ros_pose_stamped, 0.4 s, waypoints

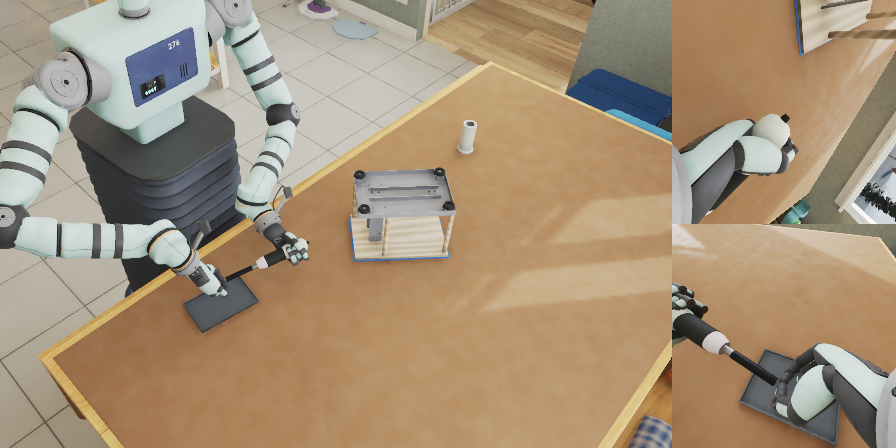R 421 -179 813, -21 61 -76, 84 -28 -46, 0, tips 15 34 90, 16 45 91, 5 38 52. L 539 -44 860, 89 -35 29, -33 -6 94, 0, tips 30 -55 85, 17 -30 59, 5 -29 59. Base. Camera 1162 -674 1892, -44 54 -72, 77 64 1
right_pose: {position: {x: 0.4215, y: -0.1795, z: 0.8132}, orientation: {x: -0.798, y: -0.496, z: -0.075, w: 0.335}}
right_gripper: {position: 0.0000}
right_thumb: {thumb_x: 0.0148, thumb_y: 0.0341, thumb_z: 0.0897}
right_index: {index_x: 0.0158, index_y: 0.0449, index_z: 0.0911}
right_middle: {middle_x: 0.0054, middle_y: 0.0379, middle_z: 0.0522}
left_pose: {position: {x: 0.5387, y: -0.0443, z: 0.8597}, orientation: {x: 0.521, y: 0.292, z: 0.510, w: 0.619}}
left_gripper: {position: 0.0000}
left_thumb: {thumb_x: 0.0305, thumb_y: -0.0550, thumb_z: 0.0854}
left_index: {index_x: 0.0168, index_y: -0.0300, index_z: 0.0594}
left_middle: {middle_x: 0.0049, middle_y: -0.0289, middle_z: 0.0590}
base: {forward: 0.0000, left: 0.0000, turn_left: 0.000}

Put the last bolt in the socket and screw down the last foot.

right_pose: {position: {x: 0.4221, y: -0.1797, z: 0.8131}, orientation: {x: -0.805, y: -0.510, z: -0.095, w: 0.288}}
right_thumb: {thumb_x: 0.0162, thumb_y: 0.0392, thumb_z: 0.0867}
right_index: {index_x: 0.0166, index_y: 0.0408, index_z: 0.0885}
right_middle: {middle_x: 0.0054, middle_y: 0.0372, middle_z: 0.0527}
left_pose: {position: {x: 0.5382, y: -0.0451, z: 0.8603}, orientation: {x: 0.520, y: 0.295, z: 0.510, w: 0.618}}
left_thumb: {thumb_x: 0.0281, thumb_y: -0.0639, thumb_z: 0.0794}
left_index: {index_x: 0.0178, index_y: -0.0380, index_z: 0.0406}
left_middle: {middle_x: 0.0038, middle_y: -0.0389, middle_z: 0.0470}
base: {forward: 0.0000, left: 0.0001, turn_left: 0.000}
